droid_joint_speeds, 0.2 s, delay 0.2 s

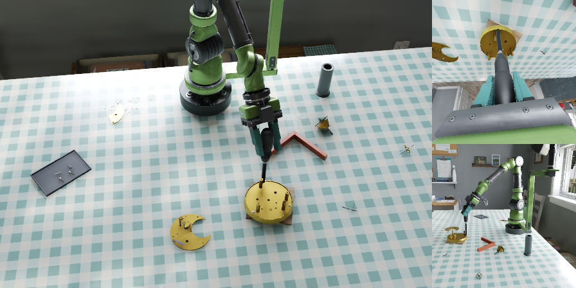R joints -32 -2 -13 130 -13 18 5, 386 127 943, 57 17 -81, -29 96 -1, 39. Camera 1229 -98 1974, -64 7 -76, 11 99 0

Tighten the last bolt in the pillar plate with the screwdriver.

[0.00, 0.00, 0.00, 0.00, 0.00, 0.00, 0.00, 1.00]
